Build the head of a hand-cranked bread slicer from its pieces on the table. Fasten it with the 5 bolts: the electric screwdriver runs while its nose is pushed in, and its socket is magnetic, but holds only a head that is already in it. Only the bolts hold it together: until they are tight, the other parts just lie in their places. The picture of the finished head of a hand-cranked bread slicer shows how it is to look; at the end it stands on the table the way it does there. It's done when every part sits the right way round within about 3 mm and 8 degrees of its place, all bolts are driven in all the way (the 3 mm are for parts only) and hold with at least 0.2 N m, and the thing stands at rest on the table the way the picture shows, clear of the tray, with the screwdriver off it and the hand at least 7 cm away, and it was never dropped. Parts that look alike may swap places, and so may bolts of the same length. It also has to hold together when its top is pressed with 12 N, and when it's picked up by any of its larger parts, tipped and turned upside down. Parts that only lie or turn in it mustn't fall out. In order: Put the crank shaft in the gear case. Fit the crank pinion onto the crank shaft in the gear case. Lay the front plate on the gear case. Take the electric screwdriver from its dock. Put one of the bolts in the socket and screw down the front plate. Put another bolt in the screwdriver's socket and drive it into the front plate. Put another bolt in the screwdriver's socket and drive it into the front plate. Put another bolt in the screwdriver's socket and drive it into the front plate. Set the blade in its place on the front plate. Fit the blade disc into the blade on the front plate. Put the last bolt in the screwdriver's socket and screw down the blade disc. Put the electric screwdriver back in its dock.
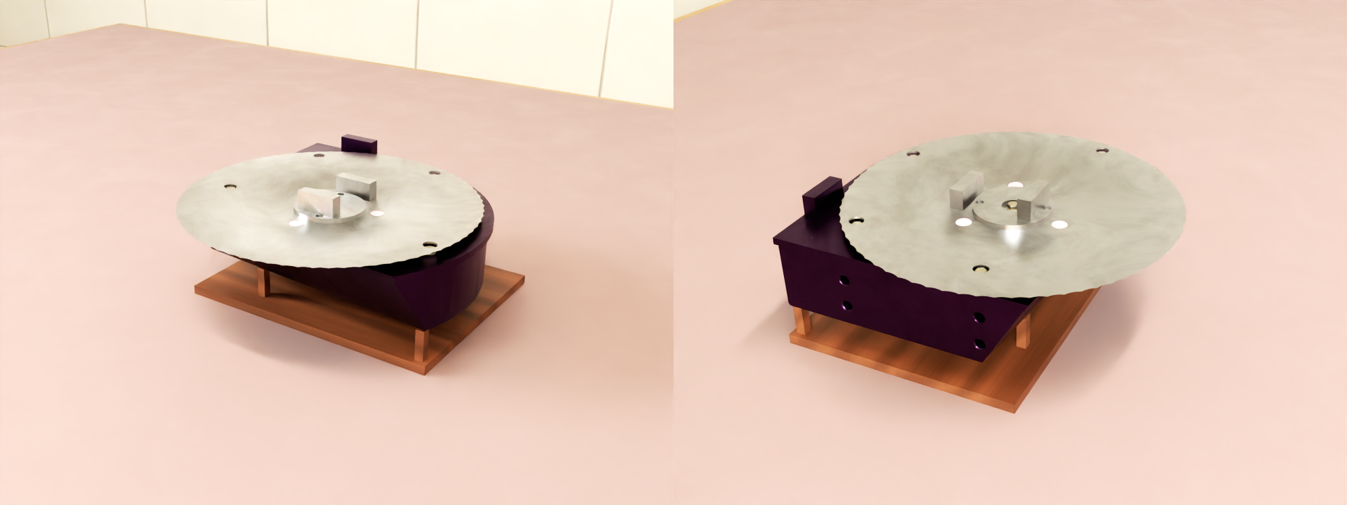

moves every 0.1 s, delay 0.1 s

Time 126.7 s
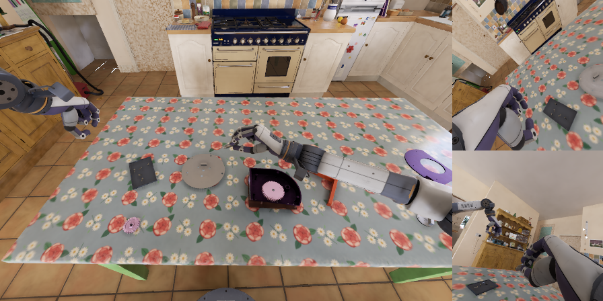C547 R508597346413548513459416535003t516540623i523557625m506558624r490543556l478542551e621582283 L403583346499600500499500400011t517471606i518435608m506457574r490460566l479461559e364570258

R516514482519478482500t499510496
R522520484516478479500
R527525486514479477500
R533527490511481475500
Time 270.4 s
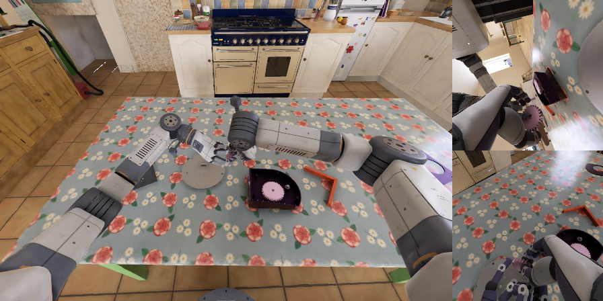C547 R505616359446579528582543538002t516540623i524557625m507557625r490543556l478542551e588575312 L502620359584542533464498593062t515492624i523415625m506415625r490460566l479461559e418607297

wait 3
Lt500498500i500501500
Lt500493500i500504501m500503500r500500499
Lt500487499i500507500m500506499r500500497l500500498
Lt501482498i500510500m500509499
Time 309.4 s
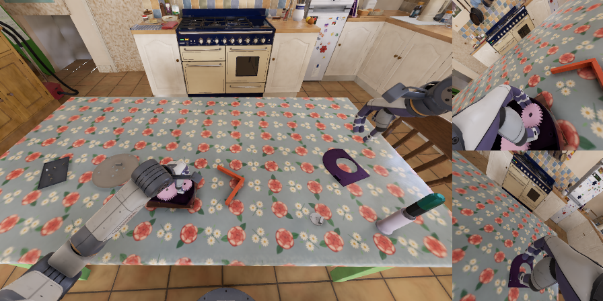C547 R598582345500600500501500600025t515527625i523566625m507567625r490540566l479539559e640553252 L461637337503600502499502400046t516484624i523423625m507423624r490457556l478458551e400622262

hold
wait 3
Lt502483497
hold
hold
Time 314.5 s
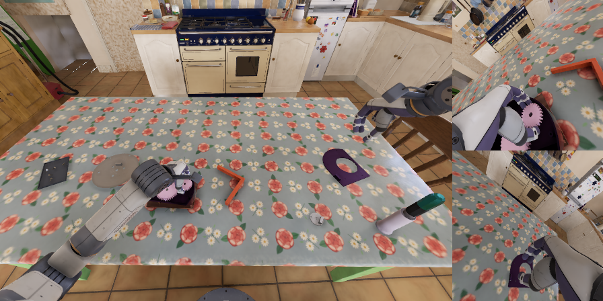C547 R598582345500600500501500600025t515527625i523566625m507567625r490540566l479539559e640553252 L461637337503600502499502400045t516483624i524423625m506423625r490457556l478458551e400622262

Lt501483497
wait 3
L500501500
hold
L500501500
L501501500
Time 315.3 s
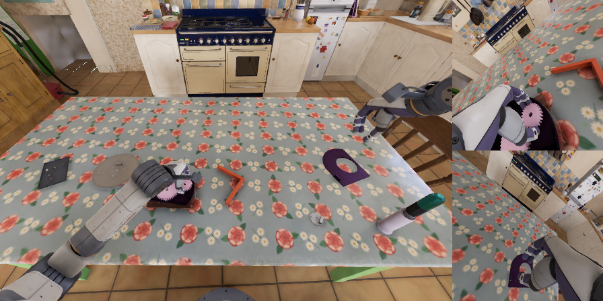C547 R598582345500600500501500600025t515527625i523566625m507567625r490540566l479539559e640553252 L461637337503600502499502400045t516483624i524423625m506423625r490457556l478458551e400622262

hold
Lt501483497
hold
hold
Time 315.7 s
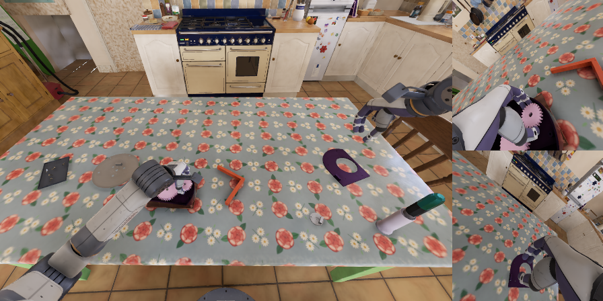C547 R598582345500600500501500600025t515527625i523566625m507567625r490540566l479539559e640553252 L461638337503600502499502400045t516483624i524423625m506423625r490457556l478458551e400622262

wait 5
Lm501507498
hold
hold
hold
hold
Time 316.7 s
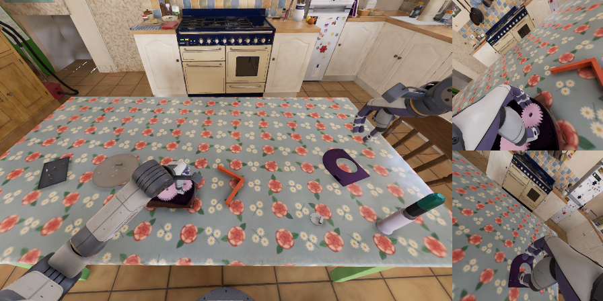C547 R598582345500600500501500600025t515527625i523566625m507567625r490540566l479539559e640553252 L461638337503600502499502400045t515483624i524423625m507423625r490457556l478458551e400622262

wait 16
Lt502483497
hold
hold
hold
hold
hold
hold
hold
hold
Lt503482497
hold
hold
Lm499507499
Li499509499
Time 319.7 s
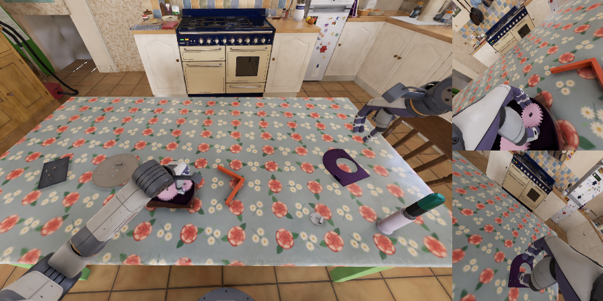C547 R598582345500600500501500600025t515527625i523566625m507567625r490540566l479539559e640553252 L461638337503600502499502400045t516483624i523423625m507423625r490457556l478458551e401622262

hold
Lt501483497
hold
hold
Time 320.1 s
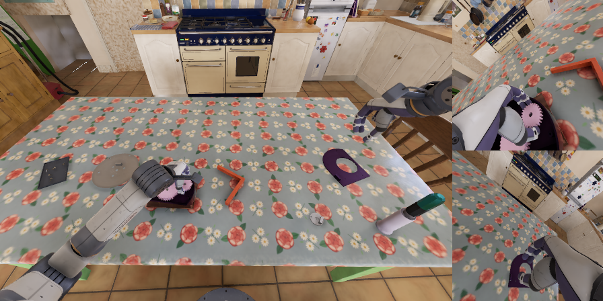C547 R598582345500600500501500600025t515527625i523566625m507567625r490540566l479539559e640553252 L461638337503600502499502400045t516483624i523423626m506423625r490457556l478458551e400622262

hold
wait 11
L500501500
L500502500t501483497
L499503500
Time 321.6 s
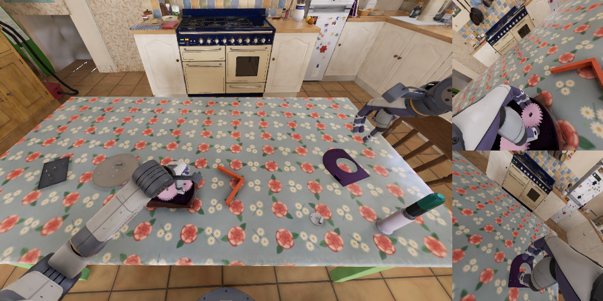C547 R598582345500600500501500600025t515527625i523566625m507567625r490540566l479539559e640553252 L461638337503600502499502400045t516483624i523423626m506423625r490457556l478458551e400622262

hold
L500502501
Lm501507498
L500501501
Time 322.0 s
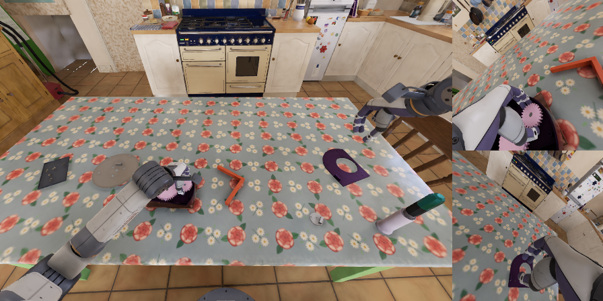C547 R598582345500600500501500600025t515527625i523566625m507567625r490540566l479539559e640553252 L461639337503600501499502400045t516483624i523423626m506423625r490457556l478458551e400622261

L500501500
hold
L500501500
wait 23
Li500508499
hold
hold
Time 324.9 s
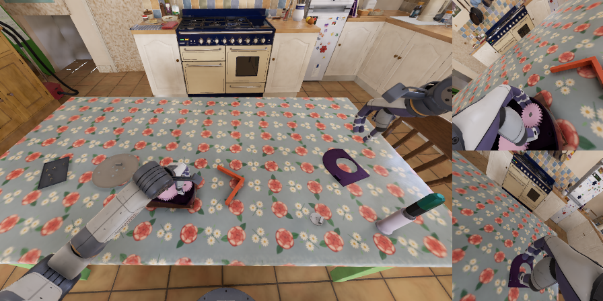C547 R598582345500600500501500600025t515527625i523566625m507567625r490540566l479539559e640553252 L461639337503600502499502400045t516483624i523423626m507423625r490457556l478458551e400622261

Li499508499
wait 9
Lt502483497
hold
Lm499507499
hold
hold
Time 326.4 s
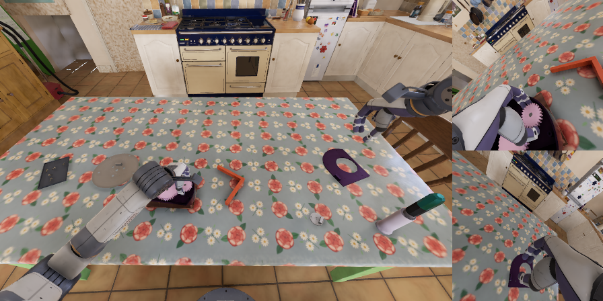C547 R598582345500600500501500600025t515527625i523566625m507567625r490540566l479539559e640553252 L461639337503600502499502400045t516483624i524423626m506423625r490457556l478458551e400622261

Lm500507498
Lt501489498i499505499m500504499
Lt500498500i500501500m500501500
Lt500502500i500498500m500498500
Lt500503500i500497500m500497500
Li500498500
Lt500501500
Lt500502500i500499500r500500501
L500499500t500501500r500503503l500500503
L499499500t499502500i500498500m500499500r500502506l500502505
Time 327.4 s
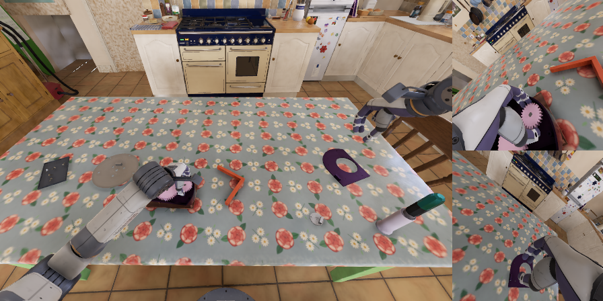C547 R598582345500600500501500600025t515527625i523566625m507567625r490540566l479539559e640553252 L461639337503600502499502400052t516487624i524420626m506420625r490457556l478458551e400622261

L499498500r500501504l501503504
L499498500m500498500r500500503l501502504
Lr500500502l500500502
L500498501t500501500i500499500m500498500l500500502
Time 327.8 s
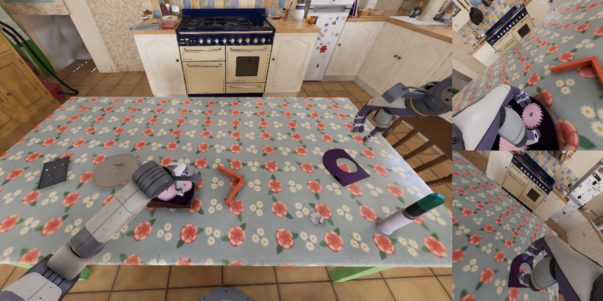C547 R598582345500600500501500600025t515527625i523566625m507567625r490540566l479539559e640553252 L460639337503600502499502400055t515488624i524418626m506419625r490459561l479461556e400622261

L500497501r500500502l500500502
L500494500t500501500r500500502
L500489499r500500502
L501485499r500500502l500500501
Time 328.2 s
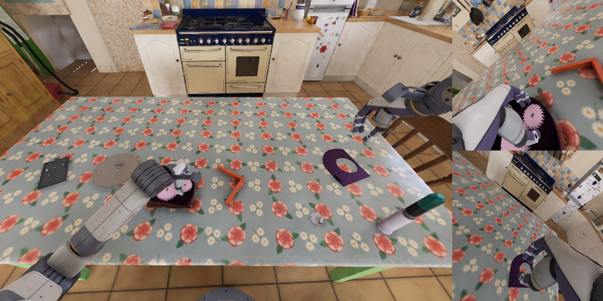C547 R598582345500600500501500600025t515527625i523566625m507567625r490540566l479539559e640553252 L460637337503600502499502400057t515489624i524417626m506417625r490460564l478461558e400621262

L503482497
L504482496
L504484496
L503489497
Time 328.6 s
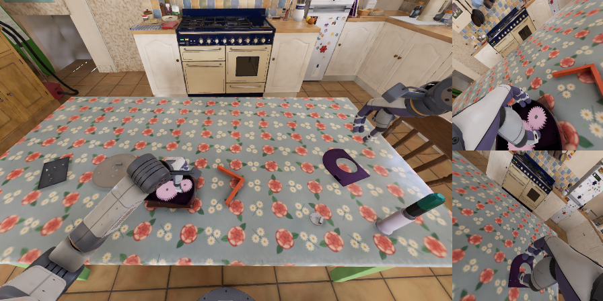C547 R598582345500600500501500600025t515527625i523566625m507567625r490540566l479539559e640553252 L461630336503600502499502400057t515489624i524417626m506417625r490460565l478461559e401621265

L502494498
hold
hold
hold
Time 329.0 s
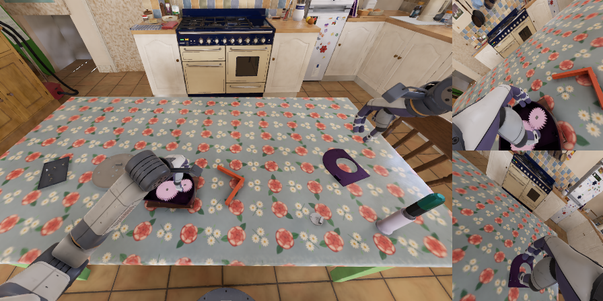C547 R598582345500600500501500600025t515527625i523566625m507567625r490540566l479539559e640553252 L462627335503600502499502400057t515489624i524417626m506417625r490460566l478461559e402620267

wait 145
B500497500
B500490500
B499481500
B499471500
L502499499500500500500 B500462500
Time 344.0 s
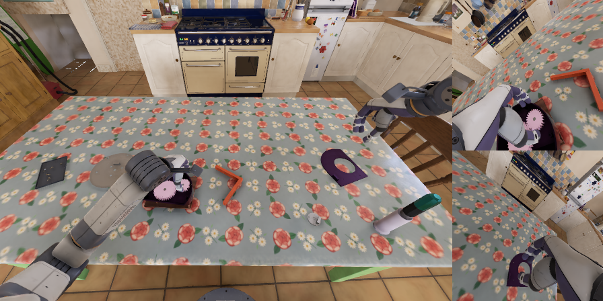C547 R598582345500600500501500600025t515527625i523566625m507567625r490540566l479539559e641553251 L463627335504600502499502400057t515489624i524417626m506417625r490460566l478461559e403620267

L502500500 B500454500
B500447500
B500442501
B500437501
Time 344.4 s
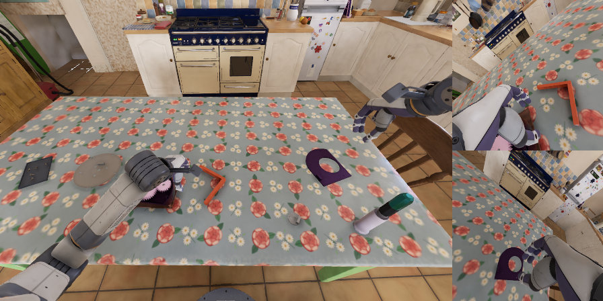C547 R598582345500600500501500600025t515527625i523566625m507567625r490540566l479539559e641553252 L462627335504600502499502400057t515489624i524417626m506417625r490460566l478461559e402621267

B499435500
B499432500
B500430500
B500429500
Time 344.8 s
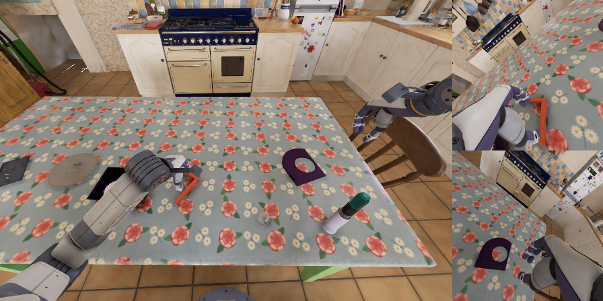C547 R598582345500600500501500600025t515527625i523566625m507567625r490540566l479539559e640553252 L462627335504600502499502400057t515489624i524417626m506417625r490460566l478461559e402621267

B500432500
B499435501
B499440501
B500444500
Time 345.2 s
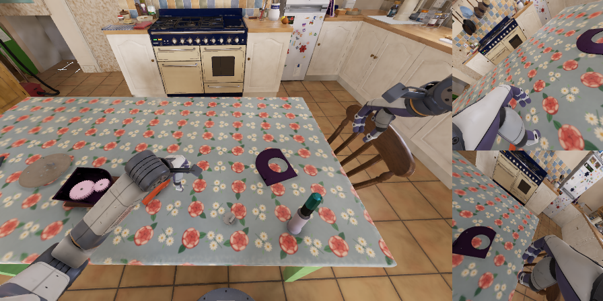C547 R597583345500600500501500600025t515527625i523566625m507567625r490540566l479539559e639553251 L462627335503600501499501400057t515489624i524417626m506417625r490460566l478461559e401620267

B500450500
B500457500
B500466500
B499474500
